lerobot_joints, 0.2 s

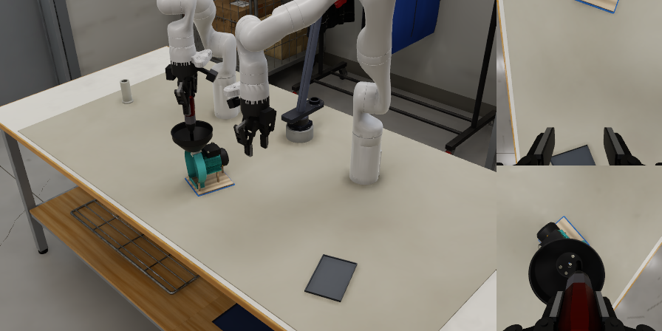R joints 20 31 -29 69 14 83 73, 472 -21 304, 0 1 -100, 86 51 1, 30. L joints -27 25 -53 91 21 74 60, 472 260 280, 0 0 -100, -100 0 0, 51. Camera 1416 1238 1095, -57 -61 -54, -71 70 -4
{"right_j1.pos": 20.4, "right_j2.pos": 31.3, "right_j3.pos": -29.1, "right_j4.pos": 68.8, "right_j5.pos": 14.4, "right_j6.pos": 82.7, "right_j7.pos": 73.0, "right_grip.pos": 35, "left_j1.pos": -26.5, "left_j2.pos": 24.6, "left_j3.pos": -53.0, "left_j4.pos": 91.1, "left_j5.pos": 20.5, "left_j6.pos": 74.4, "left_j7.pos": 60.3, "left_grip.pos": 59}

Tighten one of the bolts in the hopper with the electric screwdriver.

{"right_j1.pos": 20.3, "right_j2.pos": 31.3, "right_j3.pos": -29.0, "right_j4.pos": 69.7, "right_j5.pos": 14.3, "right_j6.pos": 81.7, "right_j7.pos": 72.4, "right_grip.pos": 23, "left_j1.pos": -26.5, "left_j2.pos": 24.6, "left_j3.pos": -53.0, "left_j4.pos": 91.1, "left_j5.pos": 20.6, "left_j6.pos": 74.4, "left_j7.pos": 60.3, "left_grip.pos": 59}
